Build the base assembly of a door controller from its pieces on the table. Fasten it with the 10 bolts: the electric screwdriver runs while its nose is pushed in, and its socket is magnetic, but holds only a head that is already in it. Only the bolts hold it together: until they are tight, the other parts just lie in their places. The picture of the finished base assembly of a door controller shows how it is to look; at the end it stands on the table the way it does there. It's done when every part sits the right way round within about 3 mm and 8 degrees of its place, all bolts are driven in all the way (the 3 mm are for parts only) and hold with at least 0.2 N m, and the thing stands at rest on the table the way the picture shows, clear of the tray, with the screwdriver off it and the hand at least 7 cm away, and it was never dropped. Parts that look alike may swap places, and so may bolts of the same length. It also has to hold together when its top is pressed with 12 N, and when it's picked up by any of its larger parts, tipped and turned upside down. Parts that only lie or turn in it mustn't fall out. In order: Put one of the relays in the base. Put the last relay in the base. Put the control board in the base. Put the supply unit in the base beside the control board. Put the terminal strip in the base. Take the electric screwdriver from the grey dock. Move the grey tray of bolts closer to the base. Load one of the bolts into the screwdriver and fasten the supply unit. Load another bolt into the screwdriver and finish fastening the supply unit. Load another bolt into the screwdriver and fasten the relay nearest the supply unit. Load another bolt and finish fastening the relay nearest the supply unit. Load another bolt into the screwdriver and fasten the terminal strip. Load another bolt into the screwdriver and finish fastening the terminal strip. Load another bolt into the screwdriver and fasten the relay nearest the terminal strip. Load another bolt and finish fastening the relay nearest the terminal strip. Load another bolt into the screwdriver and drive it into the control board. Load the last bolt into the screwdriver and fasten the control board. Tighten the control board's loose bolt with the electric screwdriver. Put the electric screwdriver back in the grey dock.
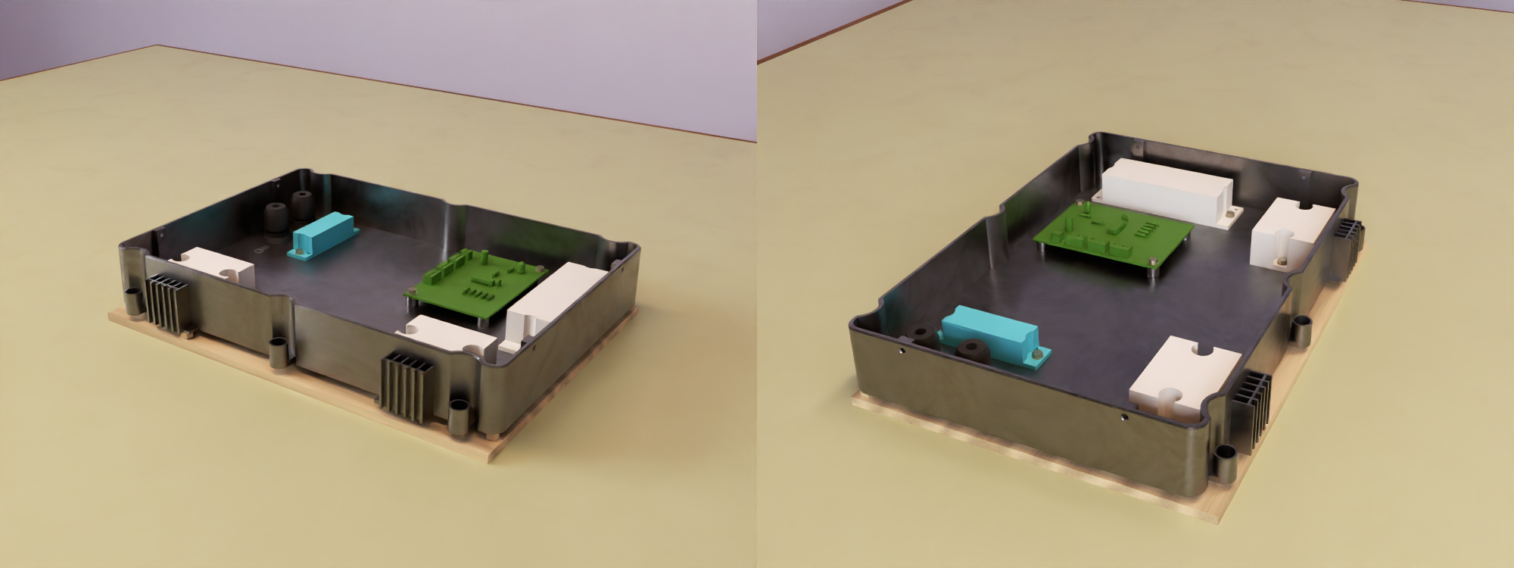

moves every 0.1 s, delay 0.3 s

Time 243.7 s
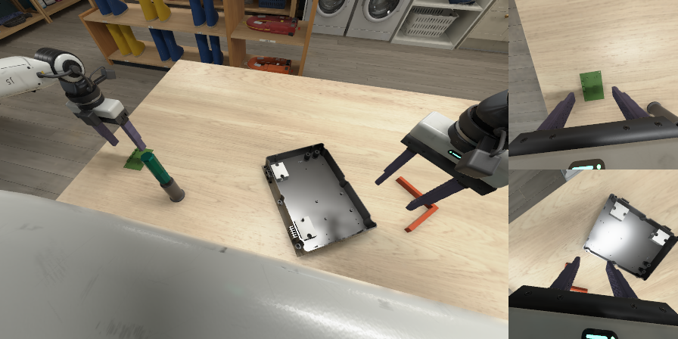C557 R581593292499600501438499578064e631522234 L397623352501600500598499479091e375536283

R512496492499498500500
R505498497
R502499499
hold
hold
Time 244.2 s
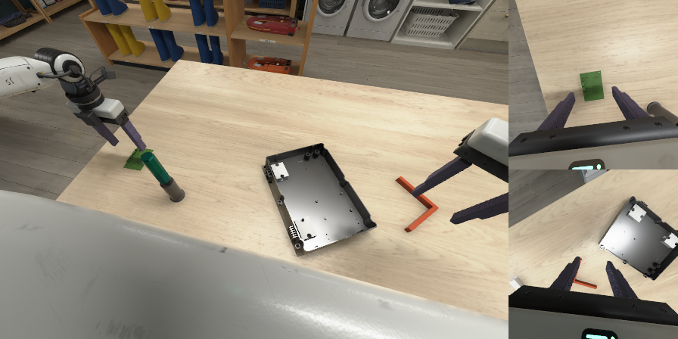C557 R591589285499600500433499574064e634524223 L397623352501600500598499479091e375536283

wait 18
L500501500
L499505500
L498511500
L499519499
L499526499500499500497
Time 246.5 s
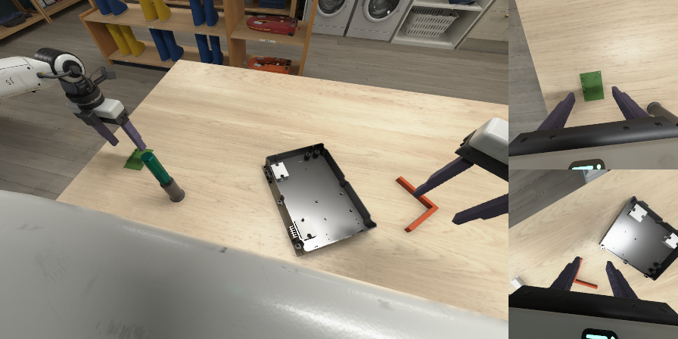C557 R591589285499600500433500574064e634524223 L397624352501600501598499479091e375536283

L498528499
L498526500500500500500
L498519500
L499513500
L500508501500500500497
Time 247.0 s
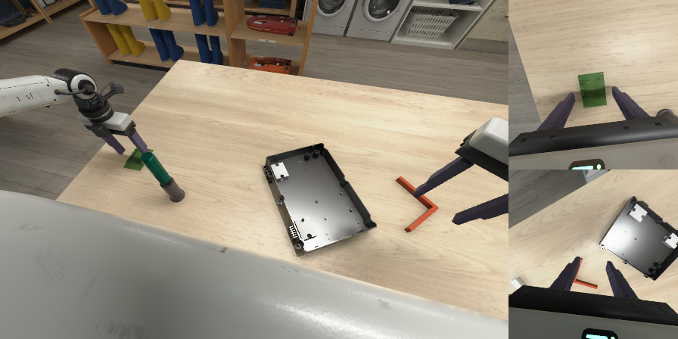C557 R591589285499600500433500574064e634524223 L396637352501600500598499480091e377540286

L501504500
L500502500500500500497
L500502500
L500502500500500500497
hold
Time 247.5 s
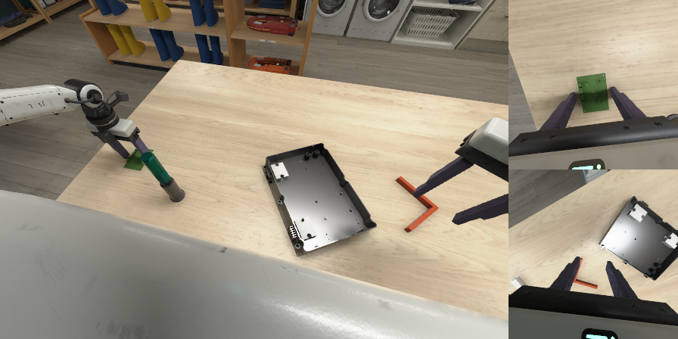C557 R591589285499600500433500574064e633524223 L396641352501600500598499480082e378541287

L500502500500500500497
hold
L500502500500500500497
hold
L500502500500500500497
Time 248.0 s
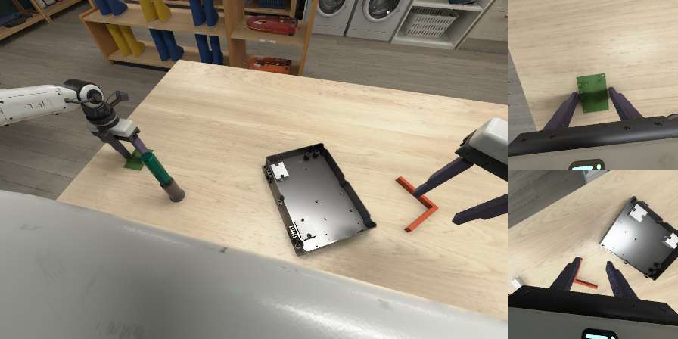C557 R591589285499600500433500574064e633524223 L396641352501600500598499480077e378541287

hold
L499502500500500500497
hold
L499502500500500500497
hold
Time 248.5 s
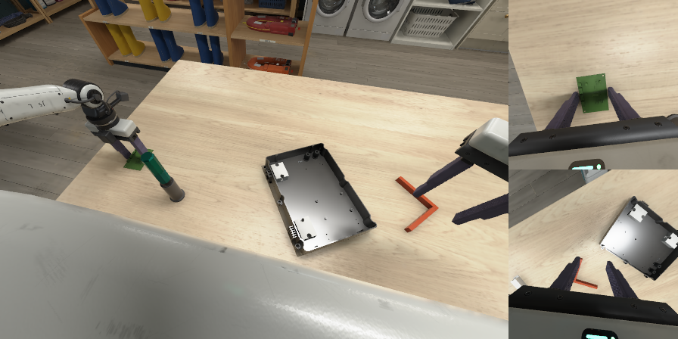C557 R591589285499600500433500574064e633524223 L396641353501600500598499480069e378541287

L500502499500500500497
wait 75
L500501499500500500493
R500495500 L500497499
R500488500 L500490499
R500481500 L500478500
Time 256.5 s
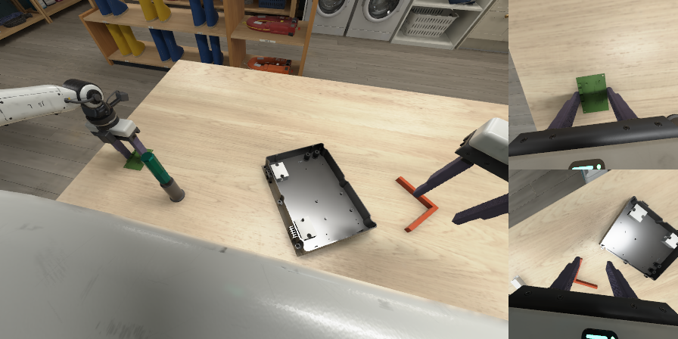C557 R591589285499600500433500574064e634524223 L396641352501600500598499480066e378541287

R500478500 L500468500
R500480500 L502459502499499500500
R500486500 L505452505499497500500
R500492500 L509450506500496500500
L511451507500495500500
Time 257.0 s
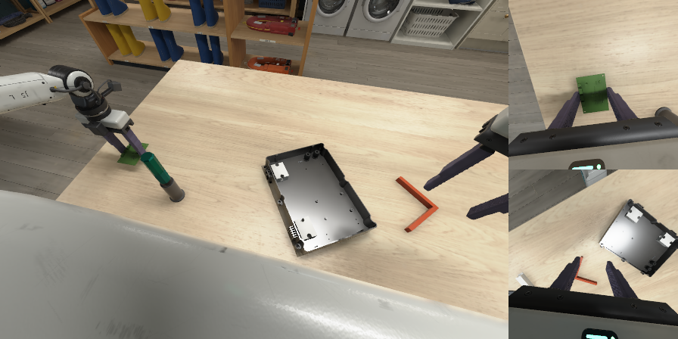C557 R591580285499600500433500574064e633521223 L396627353501600501598499480066e375537283

L512452507499494500500
L512453508499494500500e506487509
L512454508500494500500
L512455508500494500500
L514460505499494500500
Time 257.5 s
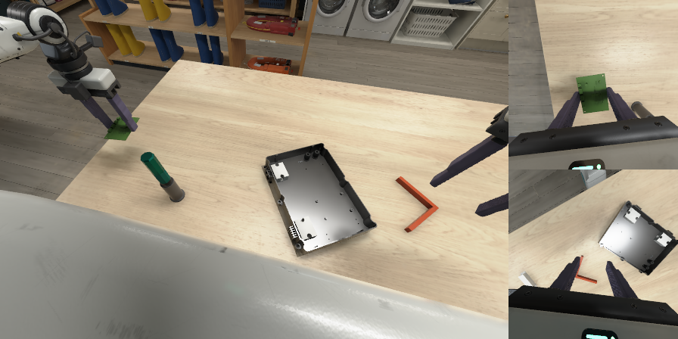C557 R591579285500600500433500574064e633521224 L402601356501600500600499490066e376532285

L518466500499495500500
L523476490500495500500
L529485480500494500500
L532494472500494500500
L534500468500494500500
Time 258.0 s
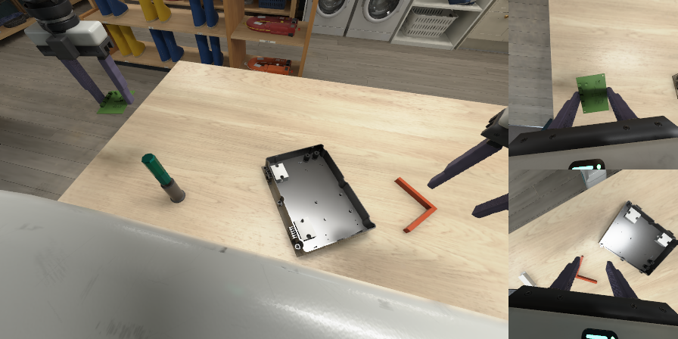C557 R591579285500600500433500574064e633521223 L411581357501600501600499501066e379528289

L534502466499494499500
L534501466499494499500e498497496
L535500466499494499500
L536498466499494499500
L533499469499495499500
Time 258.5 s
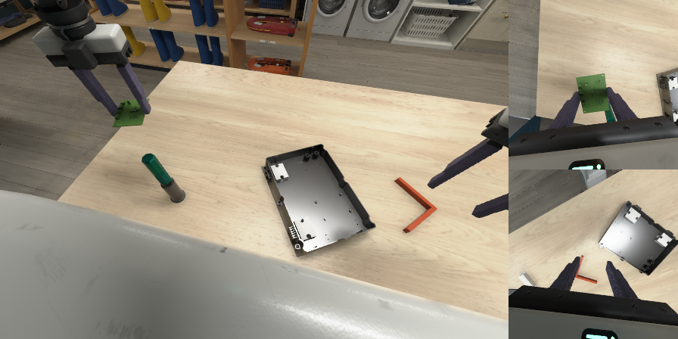C557 R591579285500600500433500574064e633521224 L429579340500600501599500513066e377527286

L528500473499496499500
L521501480499497499500
L513501487499498500500
L506500494
hold
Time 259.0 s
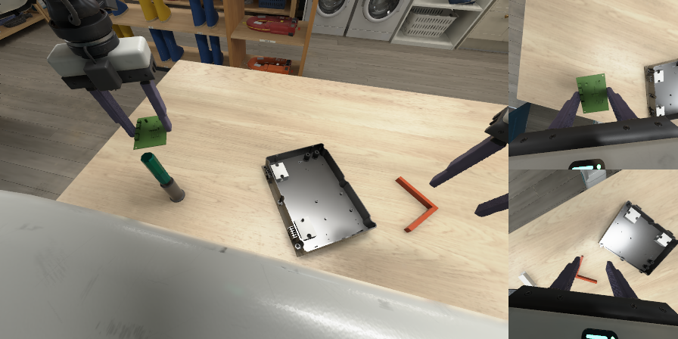C557 R591578285499600500433500574064e633521224 L445578324501600501598499522066e379526289

L501500500
hold
hold
hold
B498500500
B488500500
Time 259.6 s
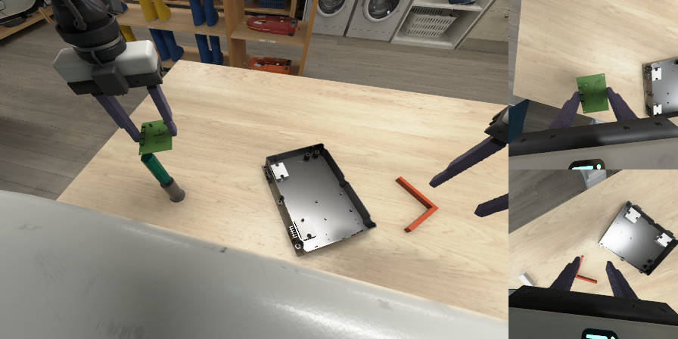C557 R591578285499600500433500574064e633521224 L447578323501600501597499523066e380525290

B473500500
B459500500
B452500500
B454500500
B464500500
B480500500
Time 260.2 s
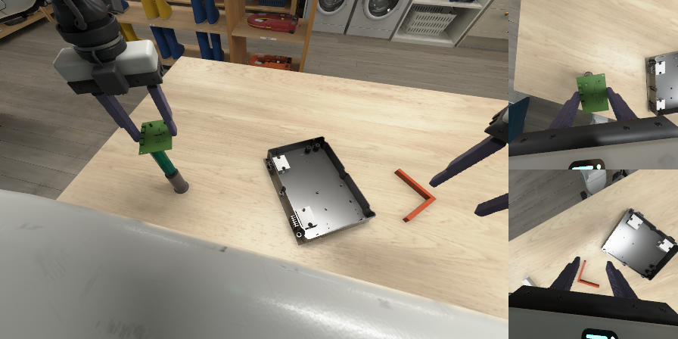C557 R591578285499600500433500574064e632521221 L447578323501600500597499523066e379525287

R500501503 L500501502 B495500502
R499501505499499500500 L498501502499499500500 B502500506
R497501506499498500500 L495501499499498500500 B502500513
R494500506500498500500 L491500495500498500500 B500500520
R492499508500497500500 L489500494501498500500 B500500527
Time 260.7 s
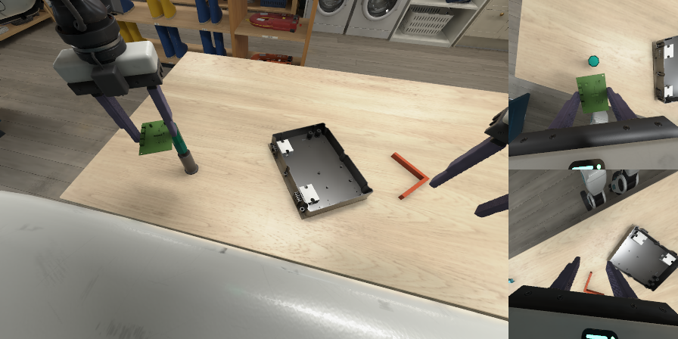C557 R590578285500600500433500574064e633521225 L447578323501600501597499523066e379526289

R493500510500497500500 L489500495500497500500 B500500533
R493501510500497500500 L490500495499497500500 B500500539
R492500509 L490500494500497500500 B499500545
R492499508501498500500 L490500494500497500500 B499500551
R493500508501497500500 L490500495500497500500 B500500556
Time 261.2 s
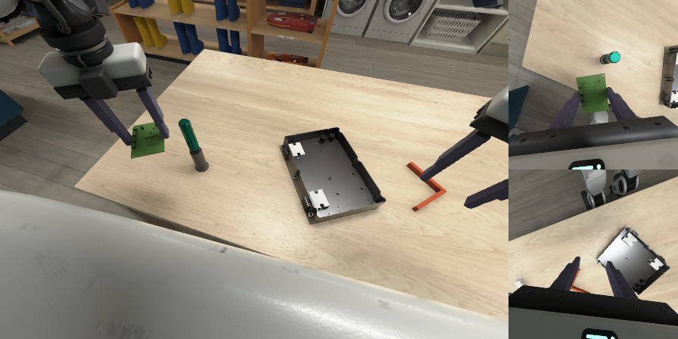C557 R587578289499600499429500571064e631519232 L442578320501600500596499528066e375527282

R494500508500497500500 L491500495500498500500 B500500560
R494500507500497500500 L492500496500498500500 B500500565
R493500506 L492500495500498500500 B500500569
R494500506500498499500 L492500495500498500500 B500500573
R495500506 L494500496 B500500576
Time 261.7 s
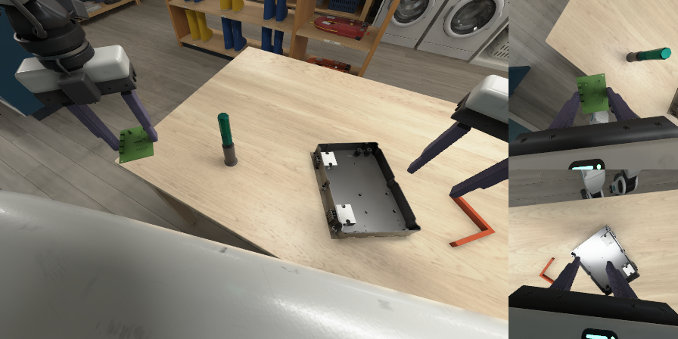C557 R583578294499600499426500567064e629518239 L436578317501600501595499532066e371528275

R495500505500499500500 L495500497499498501500 B500500579
R496499504501499500500 L495500497 B500500580
R497500503501499500500 L496500498500499500500 B500500582
R498500502 L497500498 B500500583
R498500501500499500500 L498500498 B500500583
